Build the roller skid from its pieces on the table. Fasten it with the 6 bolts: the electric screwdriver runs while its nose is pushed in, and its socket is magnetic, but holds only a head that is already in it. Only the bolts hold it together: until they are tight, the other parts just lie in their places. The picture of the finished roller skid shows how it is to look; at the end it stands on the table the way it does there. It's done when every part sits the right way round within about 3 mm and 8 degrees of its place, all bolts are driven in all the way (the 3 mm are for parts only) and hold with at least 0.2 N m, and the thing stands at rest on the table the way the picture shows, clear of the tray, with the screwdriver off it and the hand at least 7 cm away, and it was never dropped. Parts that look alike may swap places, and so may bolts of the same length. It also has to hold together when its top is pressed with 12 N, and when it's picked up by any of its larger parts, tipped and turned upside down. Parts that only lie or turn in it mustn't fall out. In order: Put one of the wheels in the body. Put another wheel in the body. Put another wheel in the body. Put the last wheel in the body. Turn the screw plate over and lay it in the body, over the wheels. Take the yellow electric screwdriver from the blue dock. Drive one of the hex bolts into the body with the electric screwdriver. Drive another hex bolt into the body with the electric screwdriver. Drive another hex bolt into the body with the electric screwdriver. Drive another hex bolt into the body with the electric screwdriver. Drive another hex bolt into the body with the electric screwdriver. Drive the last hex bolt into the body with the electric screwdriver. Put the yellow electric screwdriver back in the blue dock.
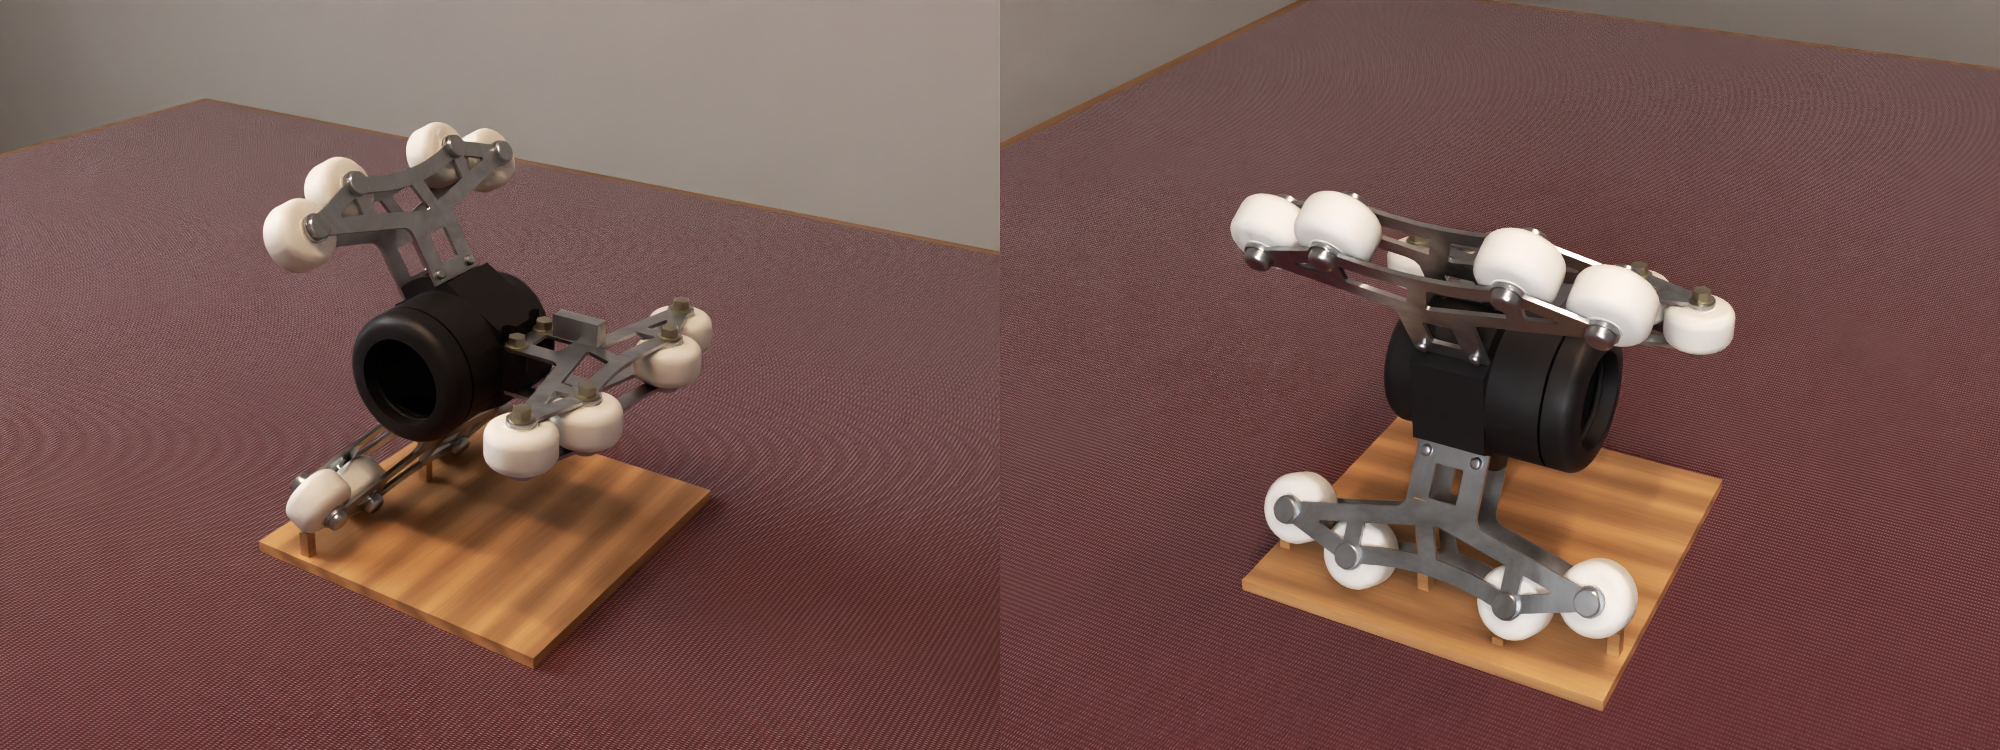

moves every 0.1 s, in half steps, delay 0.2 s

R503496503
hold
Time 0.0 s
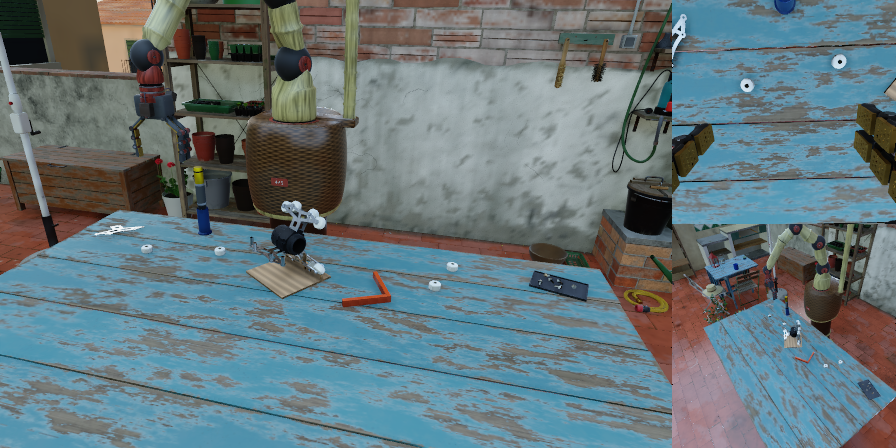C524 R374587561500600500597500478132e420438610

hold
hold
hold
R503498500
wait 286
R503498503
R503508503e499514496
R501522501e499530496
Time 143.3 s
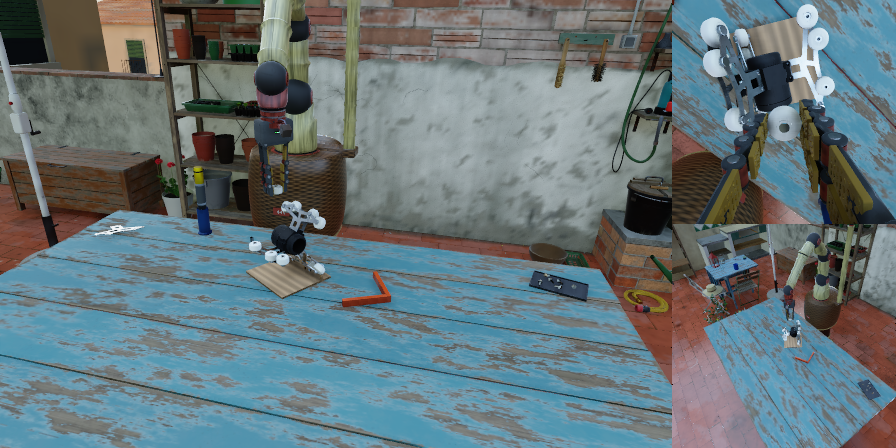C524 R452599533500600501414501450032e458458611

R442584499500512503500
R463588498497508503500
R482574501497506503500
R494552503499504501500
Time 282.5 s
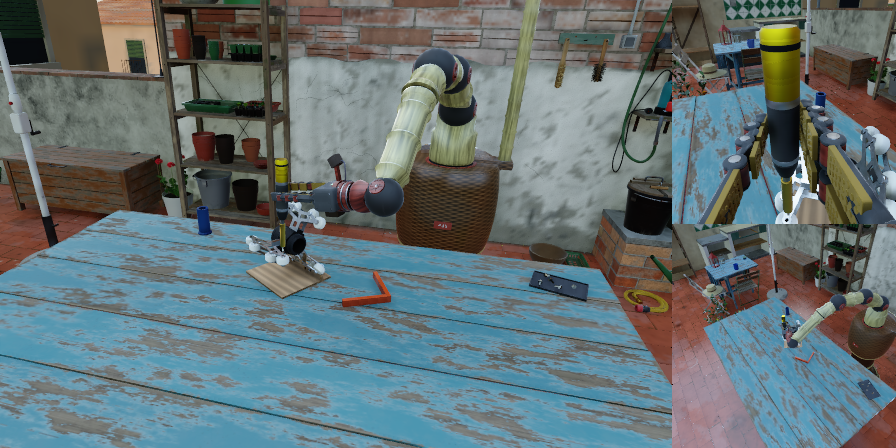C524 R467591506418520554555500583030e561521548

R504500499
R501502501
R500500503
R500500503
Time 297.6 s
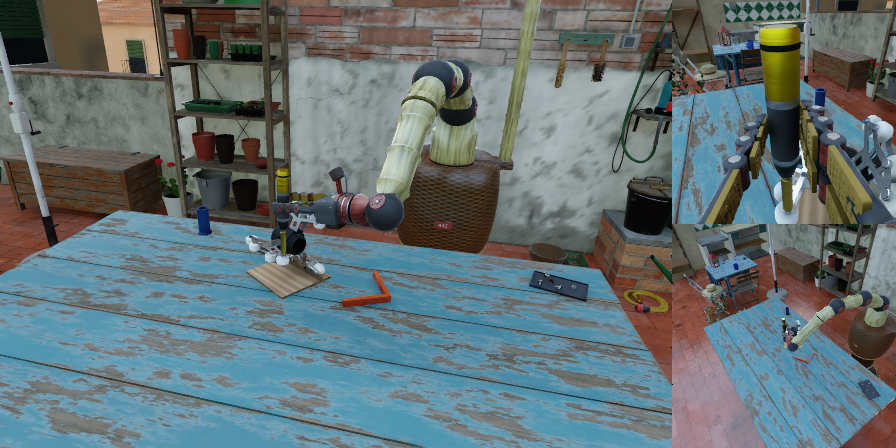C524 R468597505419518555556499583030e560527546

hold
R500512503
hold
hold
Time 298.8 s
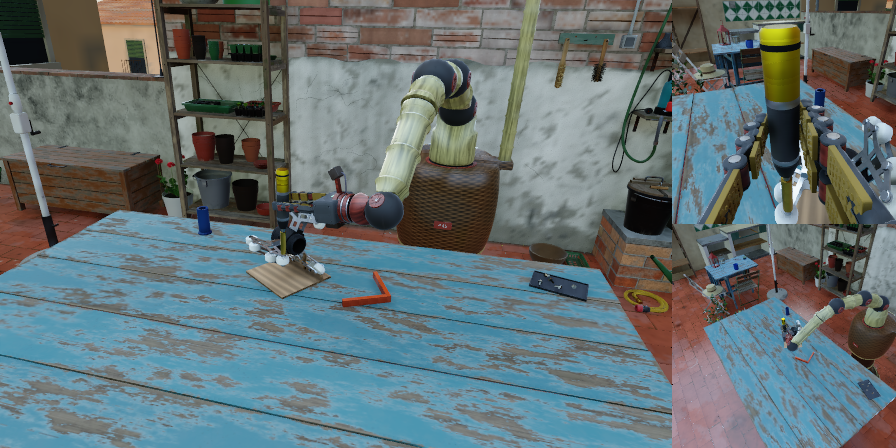C524 R468596505419518555556499583030e560527546

R501500501496498498500
R501498501
R501496501
hold
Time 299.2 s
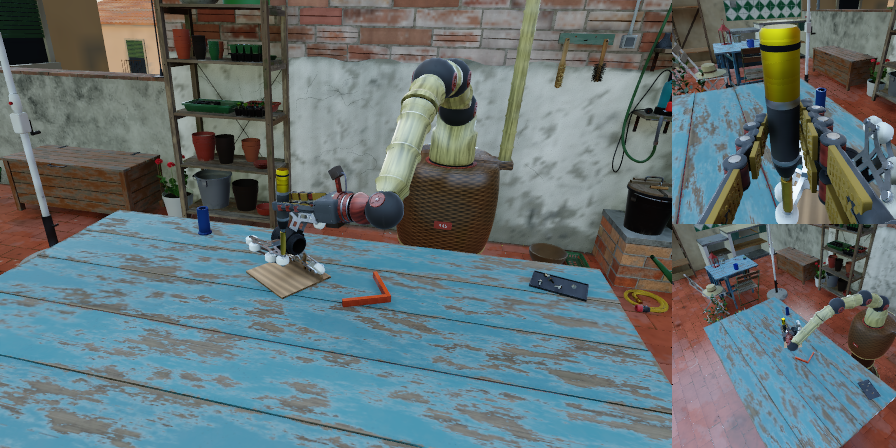C524 R468596505418519554555499583030e560525546

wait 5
R501498501
hold
R503496500
R504498502
R506498503
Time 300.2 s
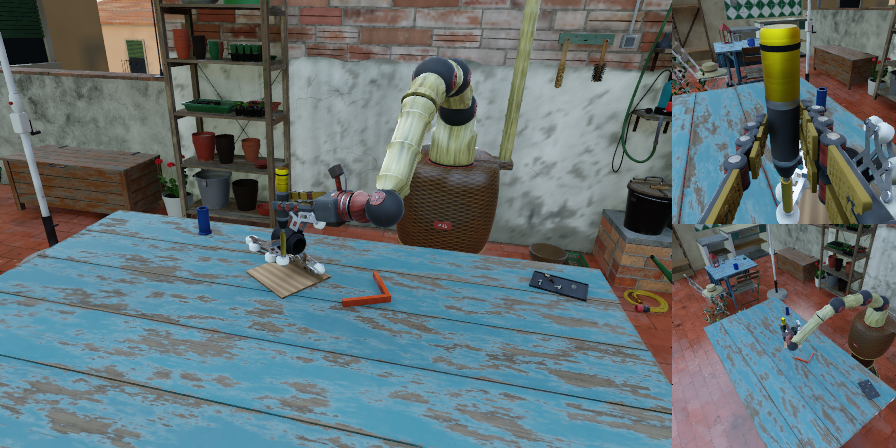C524 R468596505418519554555499583030e560525546

R505496506
R501496507
hold
R498496504
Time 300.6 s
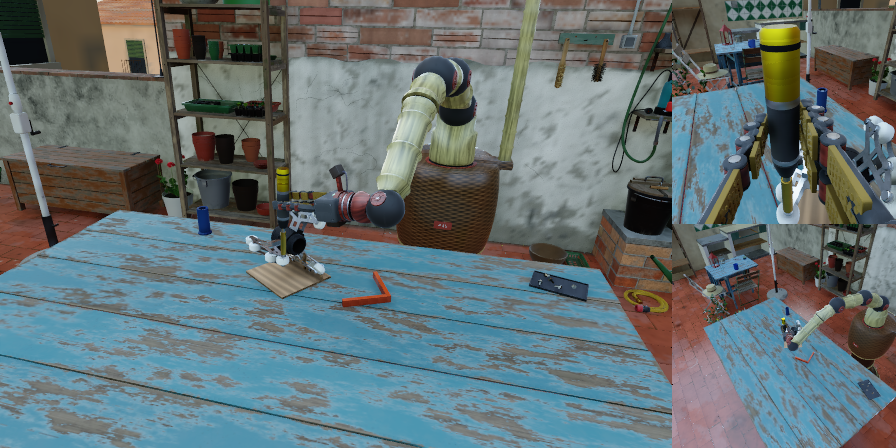C524 R468596505418519554555500583030e560524547

R497496503
R497496500
R500496497
R503496497
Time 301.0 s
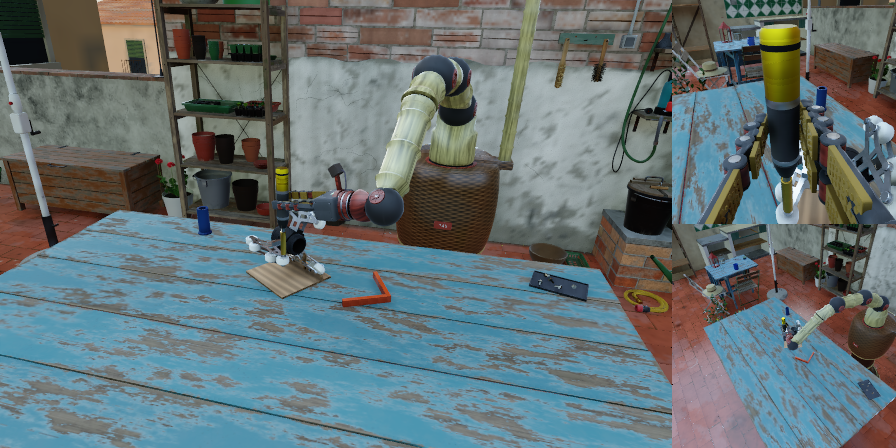C524 R467596506418520554555500583030e560525547

R504496499
R506496500
R508496503
R508496506
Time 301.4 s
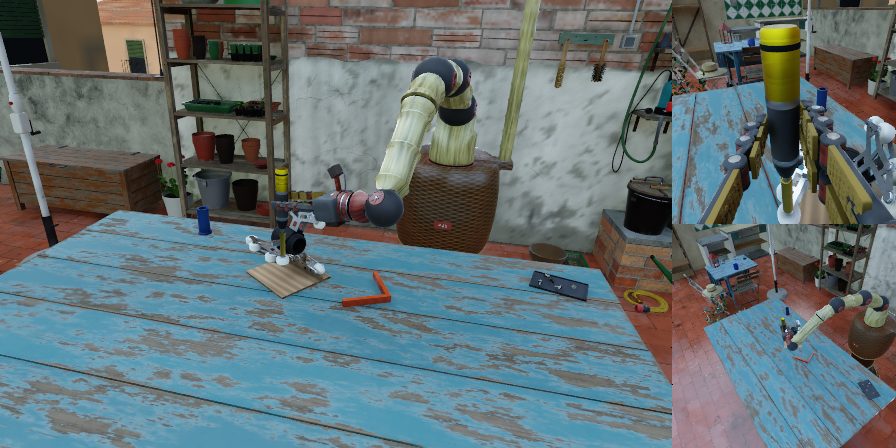C524 R467596505418519554555499583030e560525546

R505496509
R503498506
R500498503
R499498499
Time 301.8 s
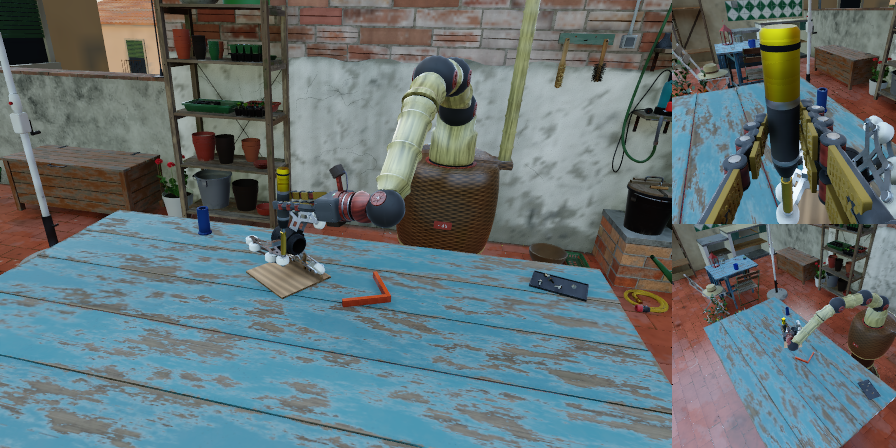C524 R468596506418519554555500583030e560524547

hold
hold
hold
hold
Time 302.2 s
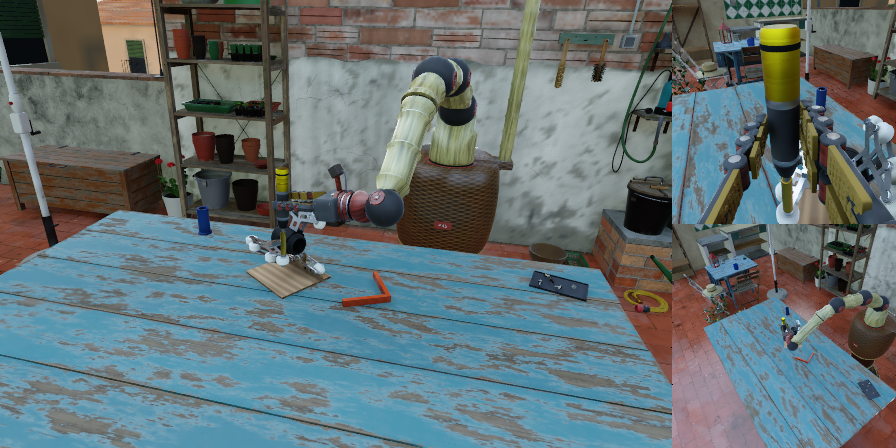C524 R468596505418519554555499583030e560525547

hold
R501500504
R501502504
R500504503
hold
R500504503
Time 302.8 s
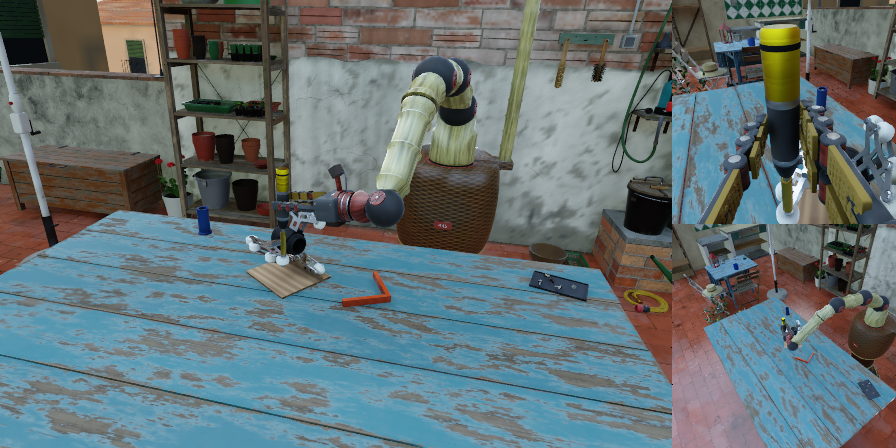C524 R468596505418520554555500583030e560525547

hold
R501502501
R501502501
hold
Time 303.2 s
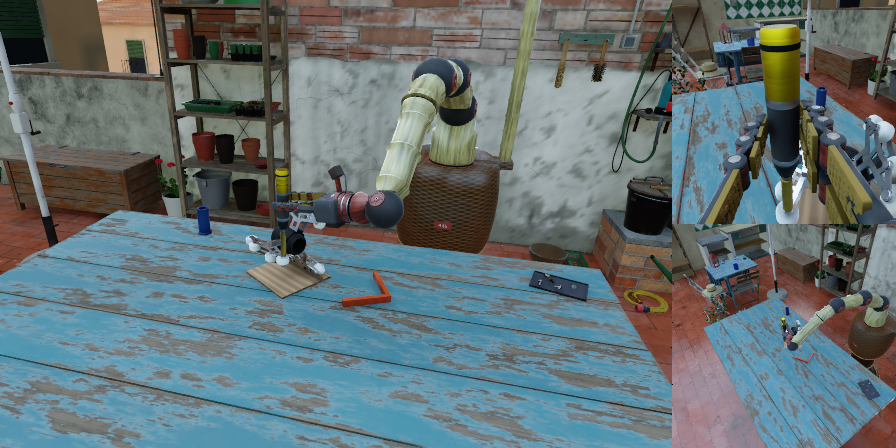C524 R468597505418519554555499583030e560526546

R500504503
hold
hold
hold
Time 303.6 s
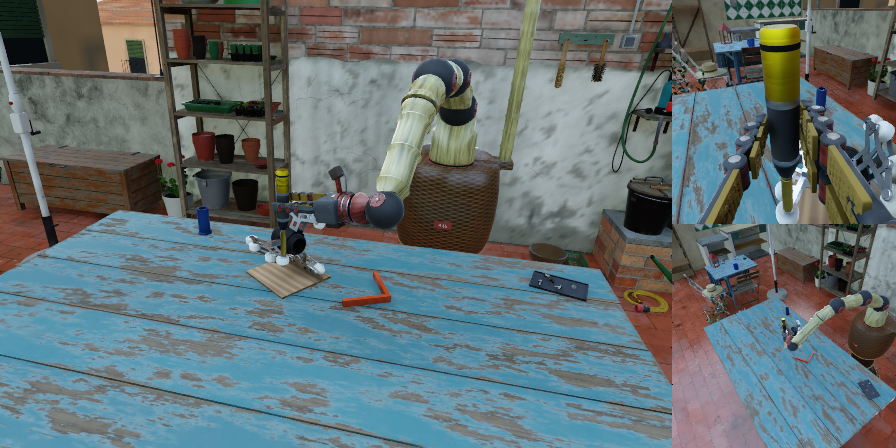C524 R468597505418519555555499583030e560526546

hold
hold
R500504503
hold
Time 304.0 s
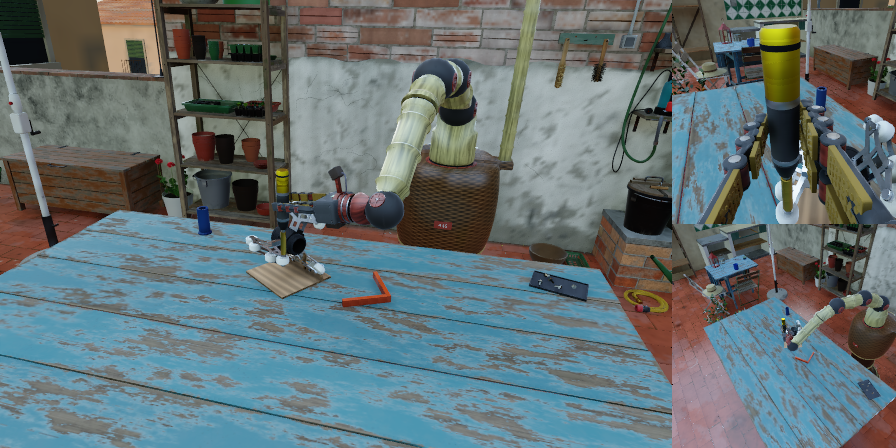C524 R468597505418519555555499583030e560526546

R501506501
hold
R501506504
hold
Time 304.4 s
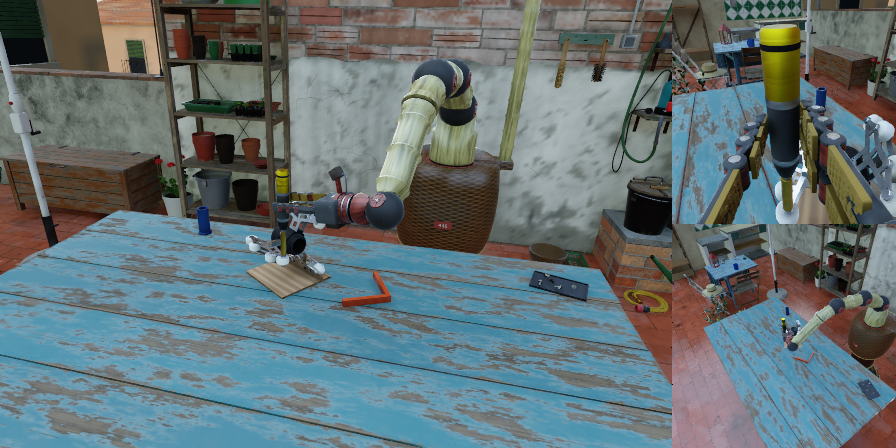C524 R468597505418519555556499583030e560527546

hold
R500506503
R500506503
hold
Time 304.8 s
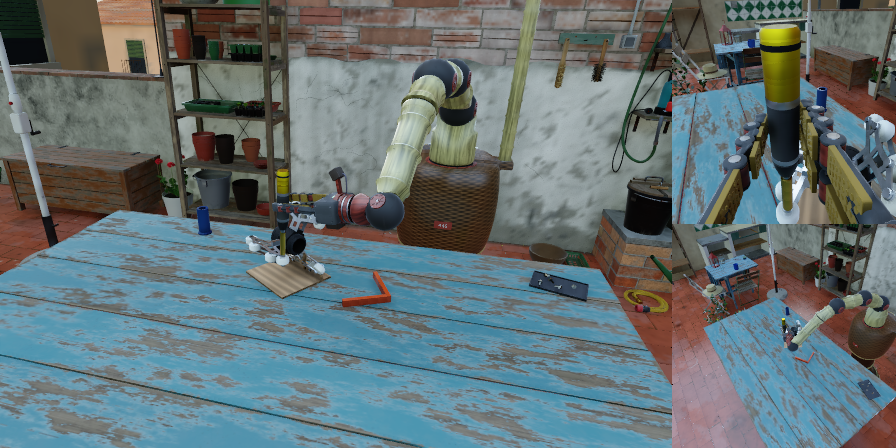C524 R468597505418519554555500583030e560527546

R501506504
hold
R503506503
hold
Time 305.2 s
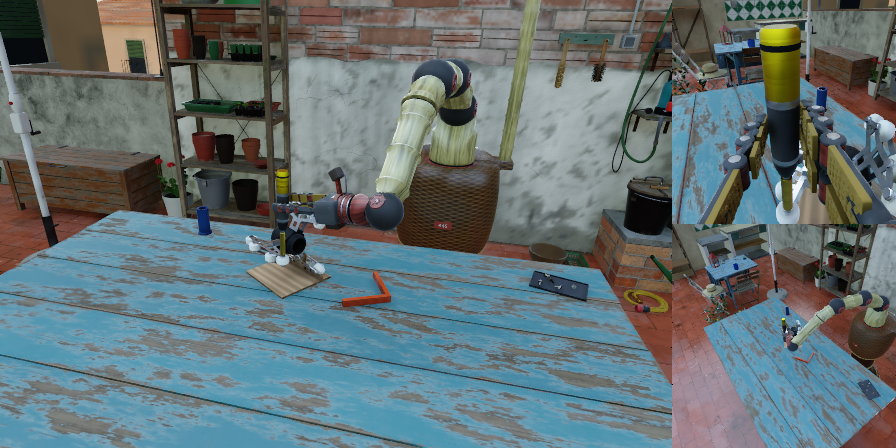C524 R468597505418519554555500583030e560527546

R503506503
hold
hold
R501506501
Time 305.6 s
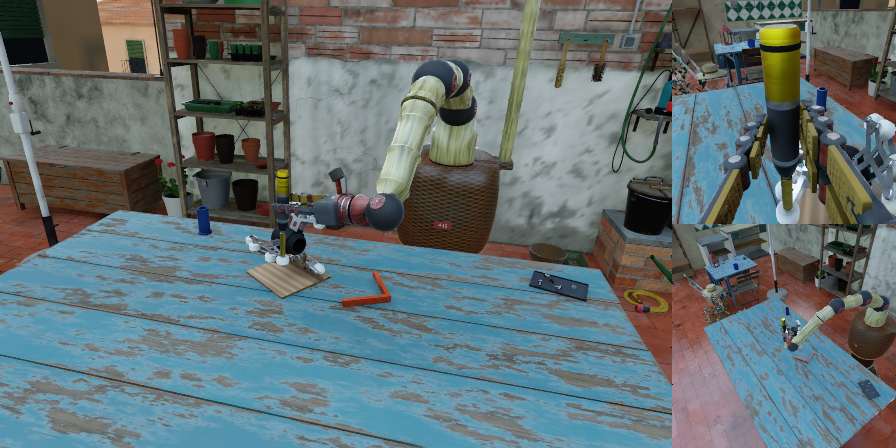C524 R468597505418518554555500583030e560527546

R500506503
hold
hold
hold
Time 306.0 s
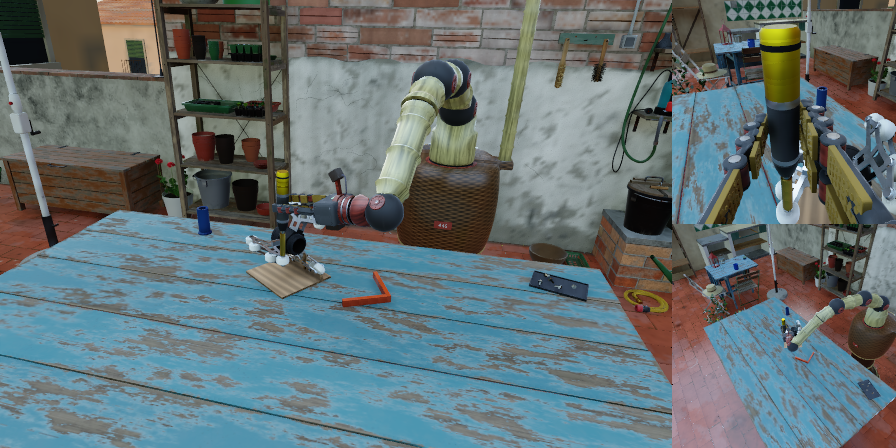C524 R468598505418519554555499583030e560527546

hold
hold
hold
hold
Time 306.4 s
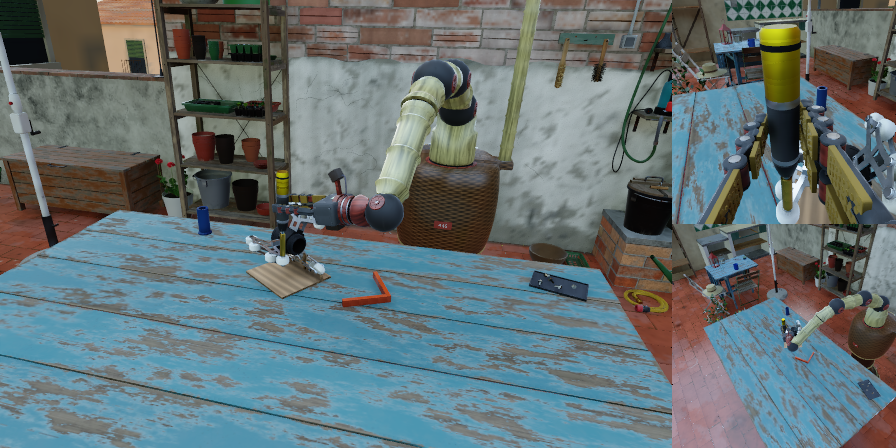C524 R468598505418519554555499583030e560527546

hold
hold
hold
hold
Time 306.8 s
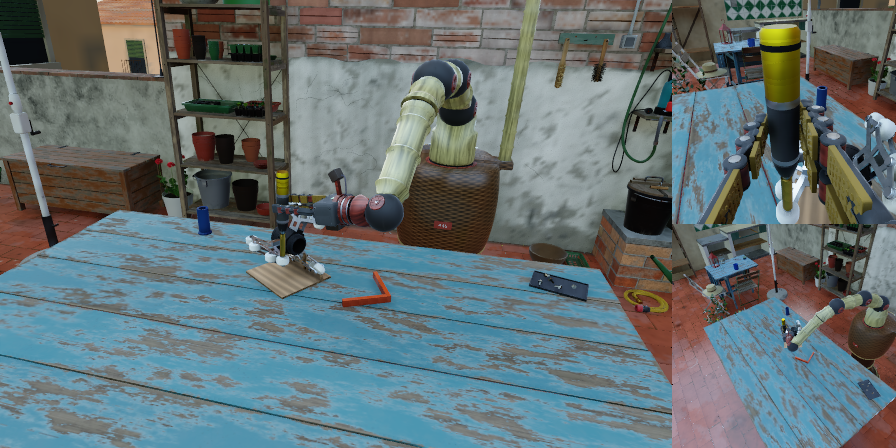C524 R468598505418519554555499583030e560527546

hold
hold
hold
R503500503
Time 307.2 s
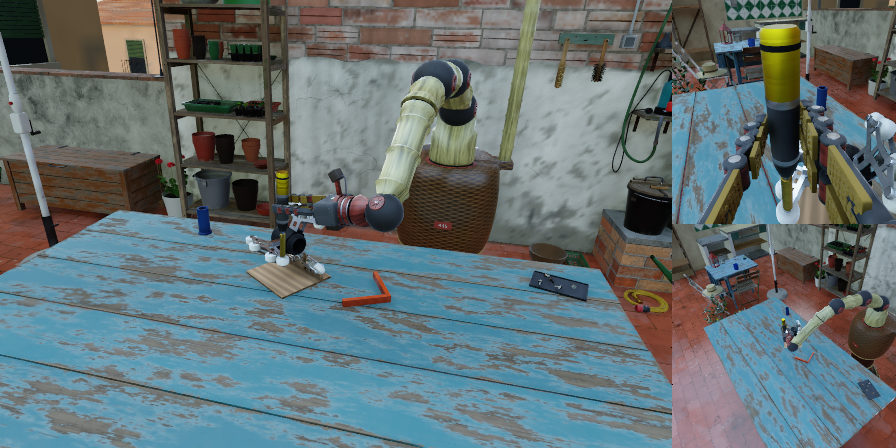C524 R468598505418519554554499584030e560527546

hold
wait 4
R503500503
R503496503
R503492503
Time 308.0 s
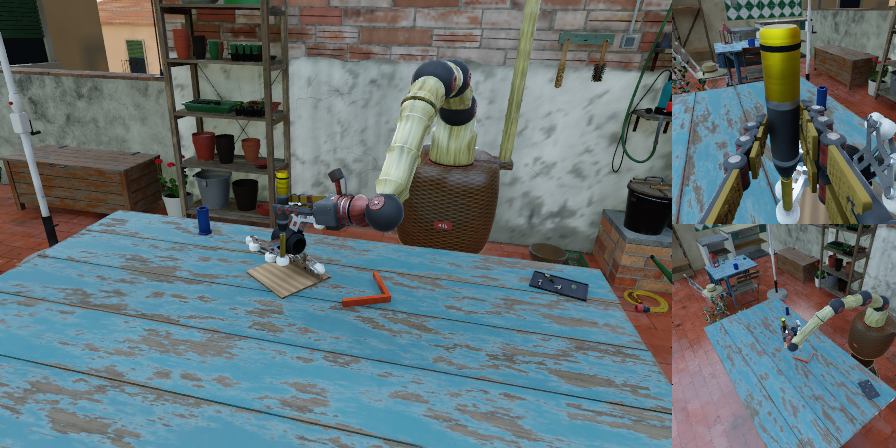C524 R468598505418519554555499583030e560527546

R501488501
R501482501
R504474502
R504466502
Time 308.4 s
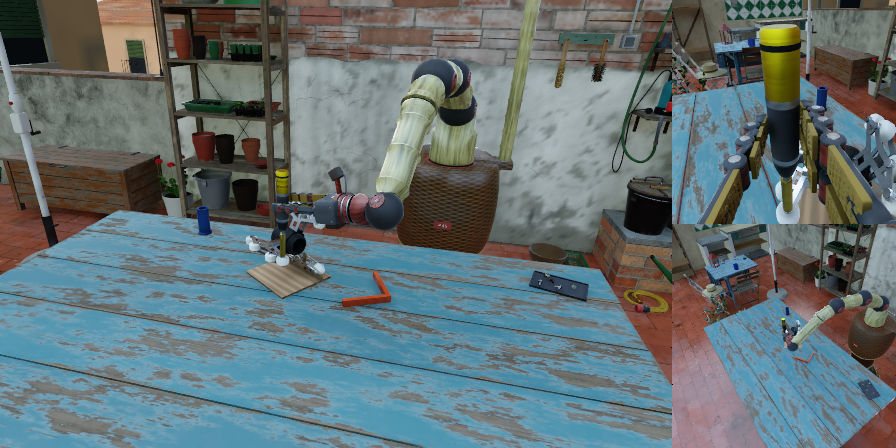C524 R467597505418519554555499583030e560526547

R506468503
R503470503
R501478501
R501486501
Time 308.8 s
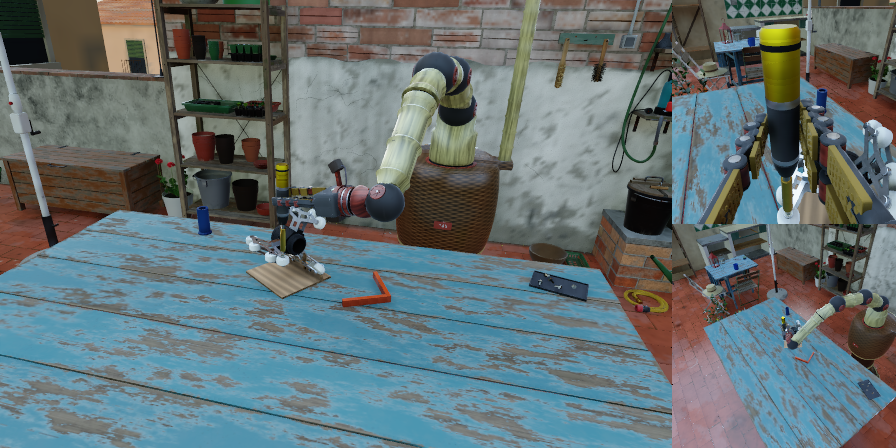C524 R468592505418520554555500583030e561521548

R501490501
hold
hold
hold
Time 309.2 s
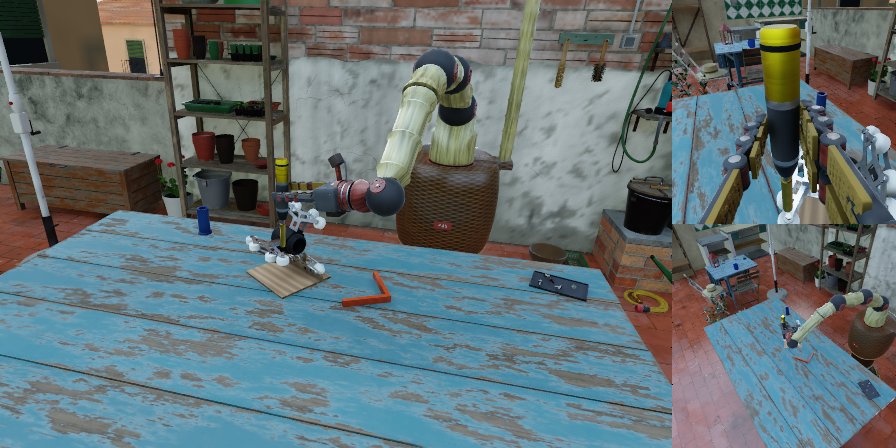C524 R468590505418520554555500583030e561521548

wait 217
R503492503
R503486506499502499500
R507476507497504497500
R525470512495506491500
R546470517493510487500
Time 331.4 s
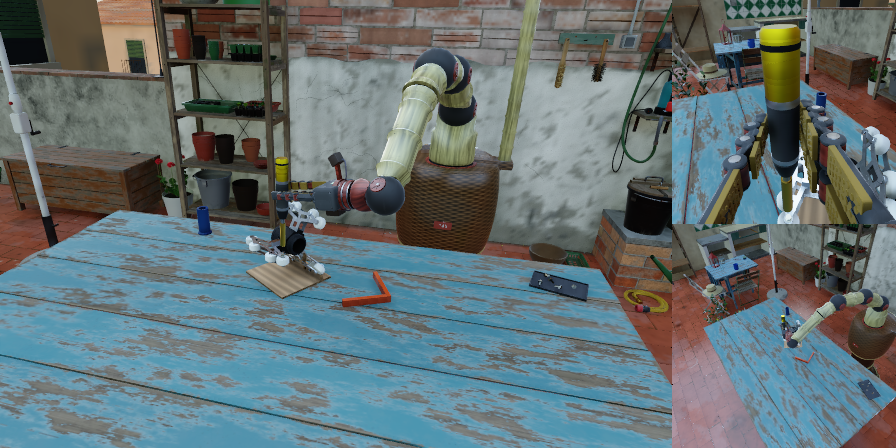C524 R468589506419521555556500583030e561519549

R567476523493512487500
R580484525492512488500
R585492528491512487500
R588496531492512486500
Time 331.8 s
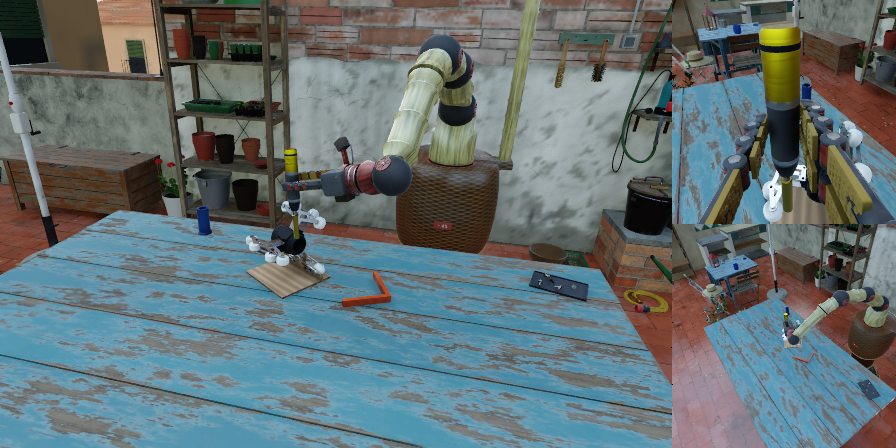C524 R478584510425531559561499579030e566508552

R589502532492512486500
R588506533491514487500
R586506532489514485500
R586506532489512485500
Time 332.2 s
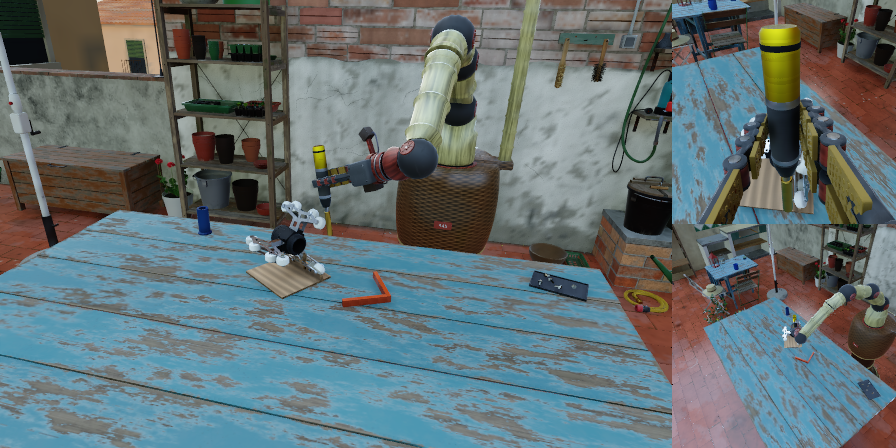C524 R497585516433542562567498574030e573498556

R586508535489512485500
R589510538489514485500
R588514536489514485500
R589518535489514485500
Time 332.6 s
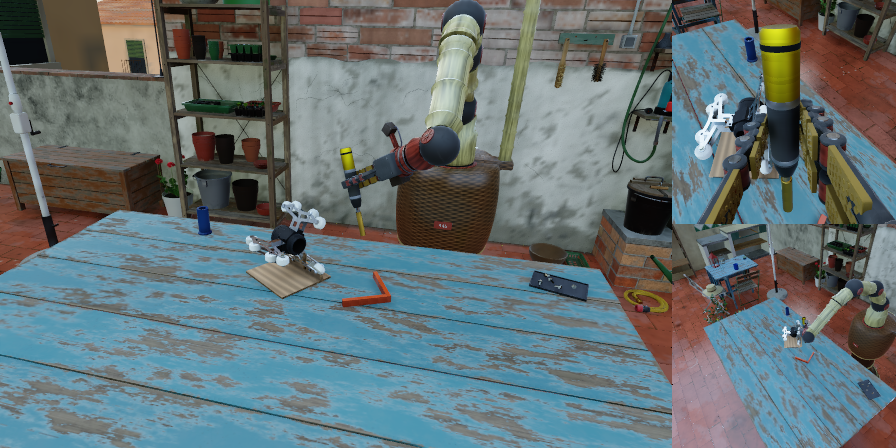C524 R515587523443553563573497569030e580489562

R590520536486514485500
R592520538486514485500
R592520538486514485500
R590520536486514485500
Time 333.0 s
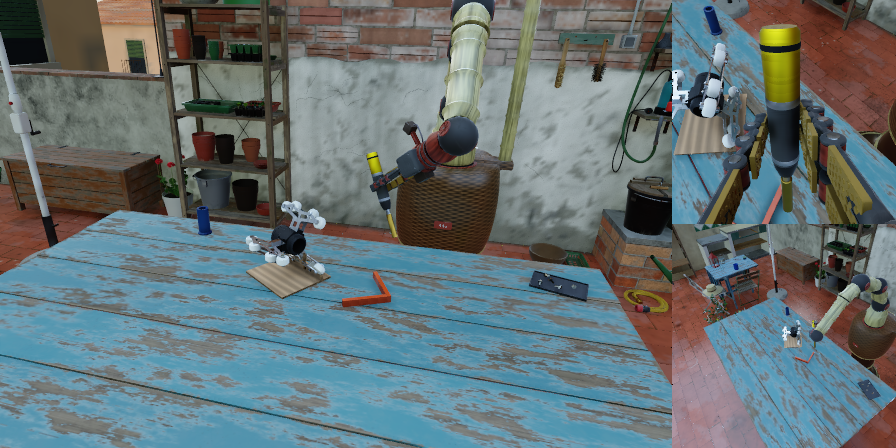C524 R534592531455564562578495562030e586482568

R590522539488514487500
R592522541488514487500
R593524536486514485500
R593526534485514487500
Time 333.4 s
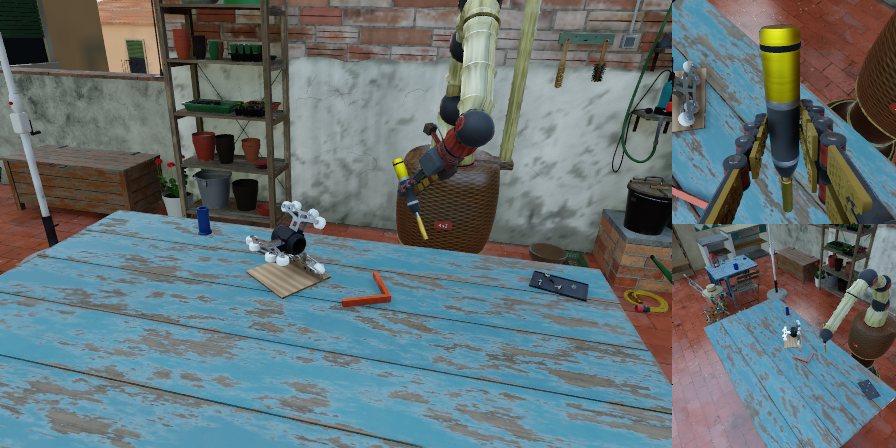C524 R554598539467574558583494555030e592476575

R593526534486512488500
R593526536486512488500
R592528538486512488500
R592530538486512488500
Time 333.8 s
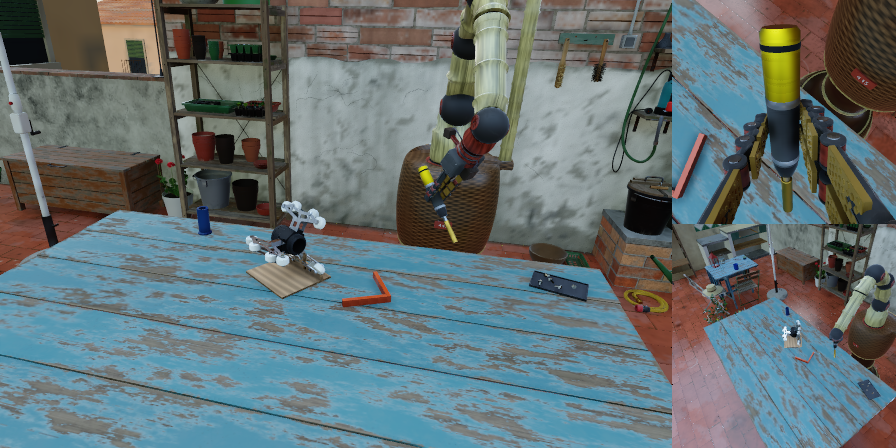C524 R575604546478582552587492549030e598472582

R590532536486512488500
R592532535488512490500
R593532534488512490500
R592532532486510491500
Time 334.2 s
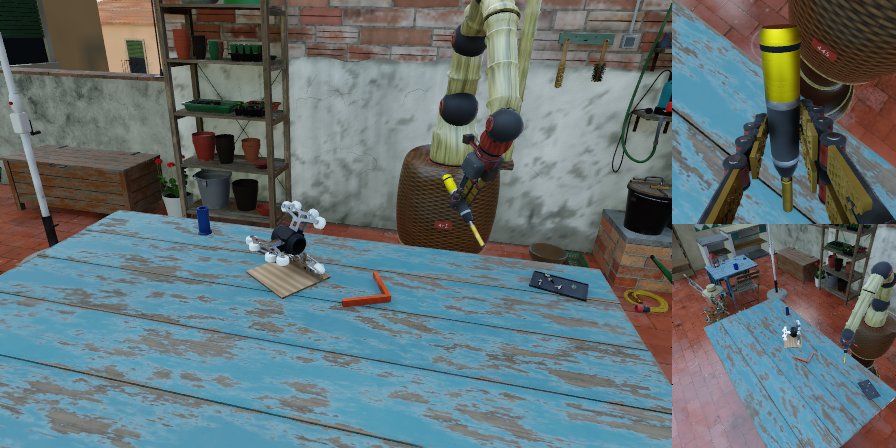C524 R595612554488589545590490543030e604469588

R591534531486510491500
R591534531488510490500
R589534529489510491500
R588536528488510492500
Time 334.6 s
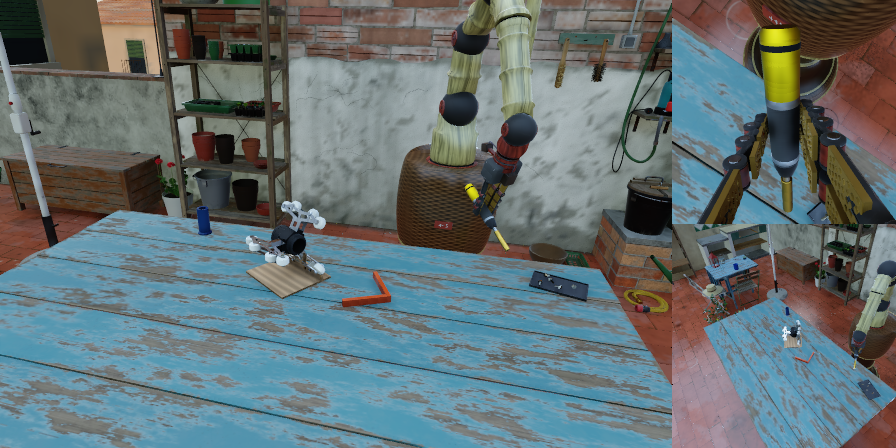C524 R615620560496593536592489537030e611469592

R587544526486510491500
R581548526486510491500
R564550525488510492500
R544548522490510493500
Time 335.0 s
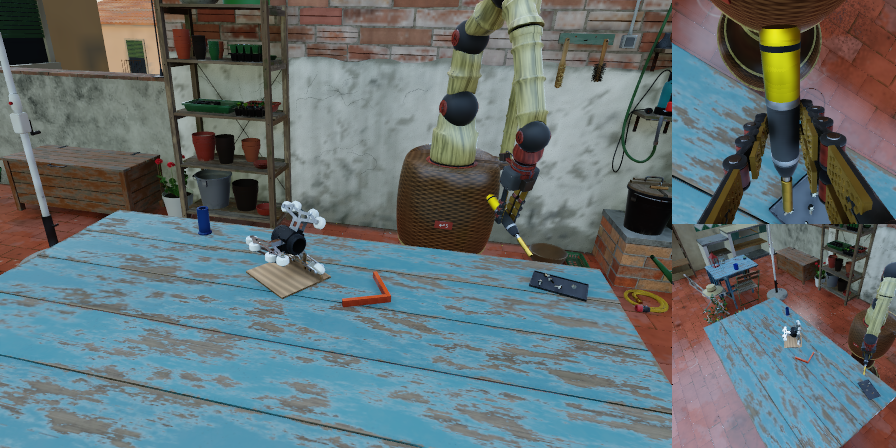C524 R635630565503596527594488532030e619472592

R522536515495506494500
R505520506496502496500
R500510503
R501506501
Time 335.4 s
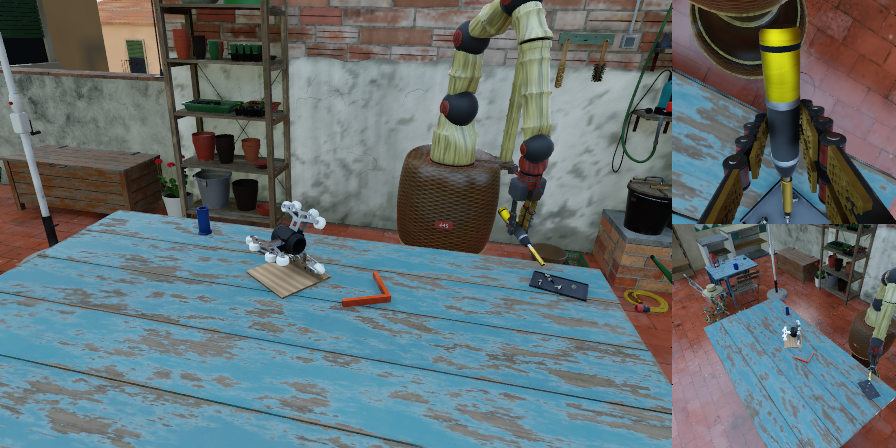C524 R644640569508597522595486528030e622476590

R501504501
R500502503
R499498501
hold
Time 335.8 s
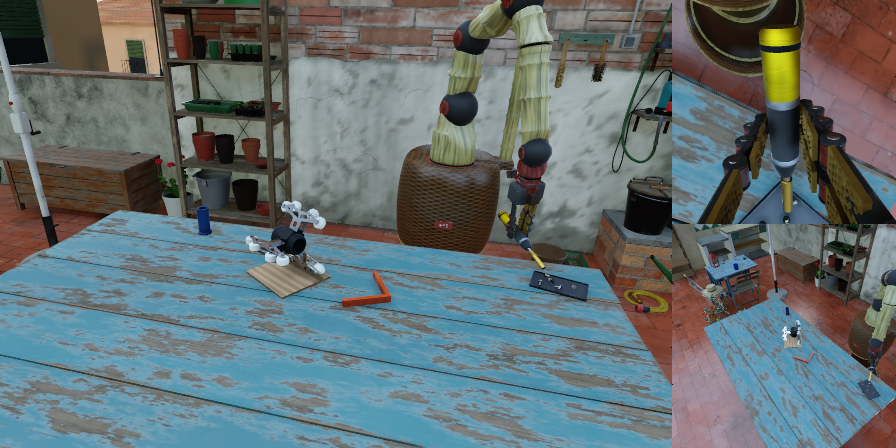C524 R644642569508597521595486528030e623477589

hold
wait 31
R500496500
R500498497
R500498492
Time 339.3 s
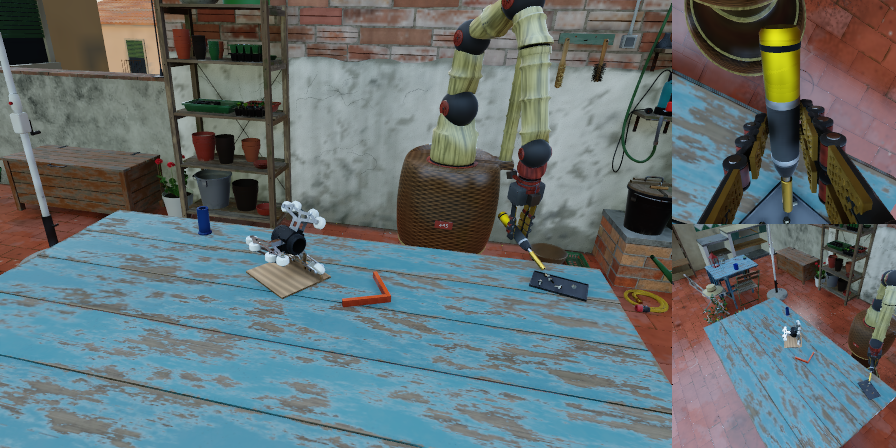C524 R644642569508597521595486528030e623478589

R500500489
R499500490
R500502492
R502500490
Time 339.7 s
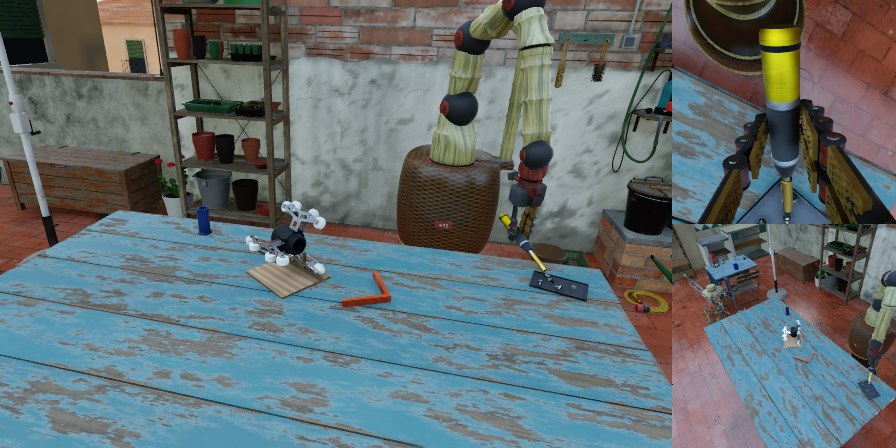C524 R644643566508597521595486528030e623479587

R502500490
R502500490
R502500490
R503500492
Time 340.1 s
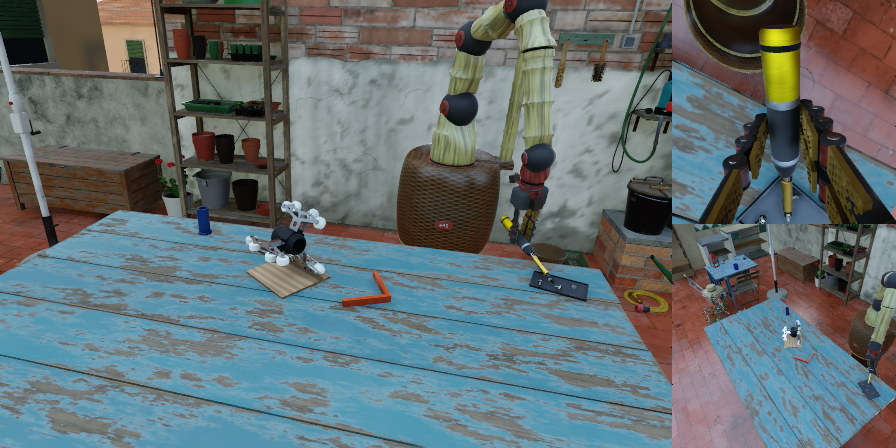C524 R645644564508597521595486528030e624480585

R503498492
R503498494
R502498496
R499498499
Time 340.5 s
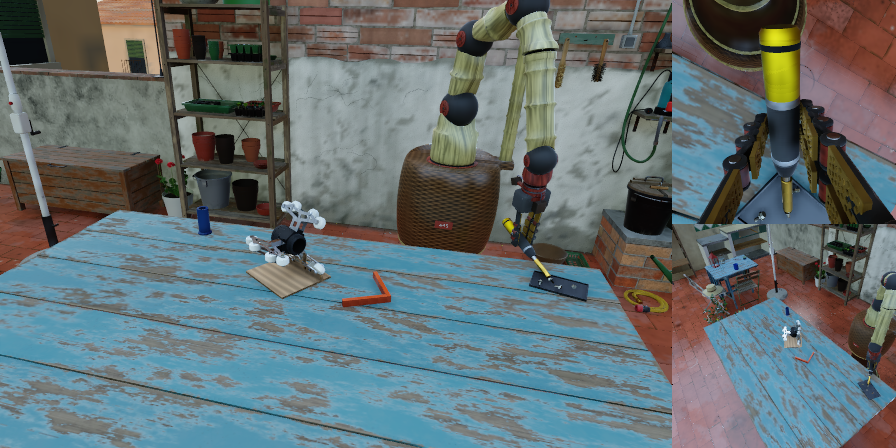C524 R646645561508597521595486528030e625481584

R499498499
R499498499
hold
R500496497
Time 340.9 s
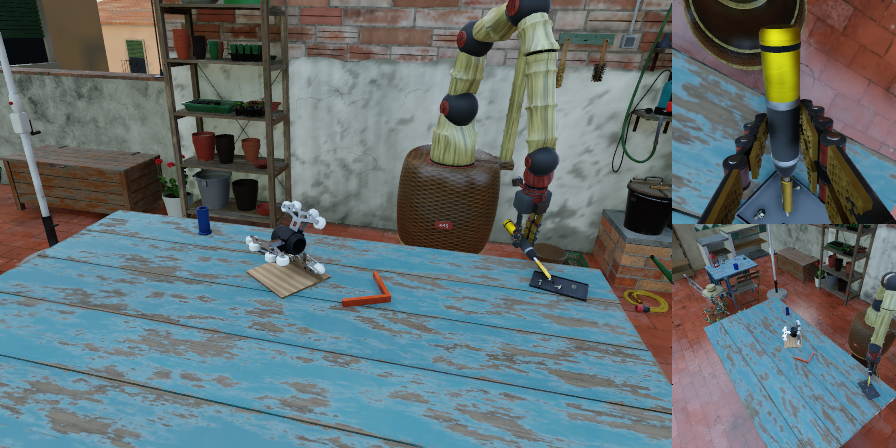C524 R646646561508597521595486528030e625482583

hold
R501496499
R501496499
hold
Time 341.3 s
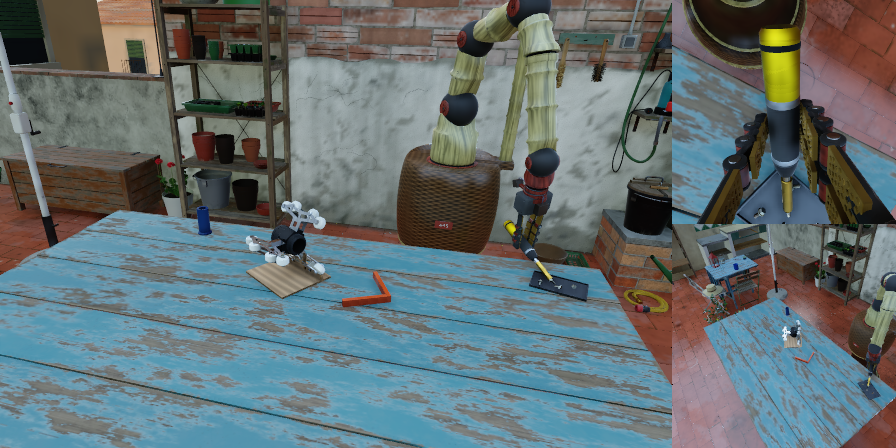C524 R646646560508597521595486528030e625482582

R499496499
R500496500
R500492500
R500492500
